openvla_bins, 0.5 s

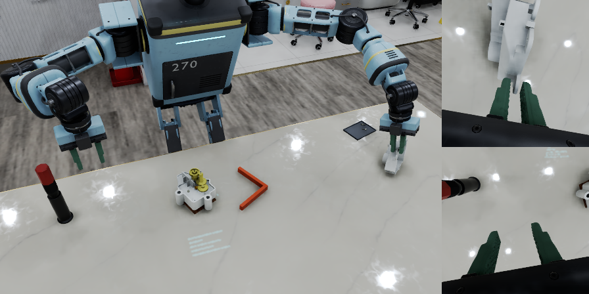R -347 37 923, 0 75 66, 89 -30 33, 46. L 613 7 1203, 18 85 49, 75 20 -63, 16. Camera 910, 0 -75 -67

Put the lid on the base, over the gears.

128 128 128 128 128 128 107 128 130 129 129 128 128 0
